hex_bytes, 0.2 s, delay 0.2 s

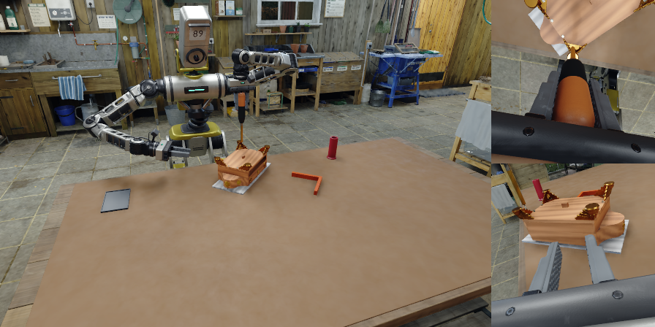R -252 525 1188, 99 15 2, 2 0 -100, 30. L -20 359 1318, 0 100 0, -96 0 -29, 33. Base. Camera 1407, 0 44 90, 100 0 0

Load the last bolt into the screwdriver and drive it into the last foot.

800800800800800800BAF7F4809824800800800FEF800800800
